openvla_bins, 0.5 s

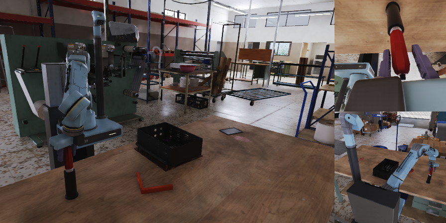R -354 154 795, -22 90 37, -51 22 -83, 40. Base. Camera 559, 4 -96 -28

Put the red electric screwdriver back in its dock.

130 72 112 128 128 128 140 128 128 128
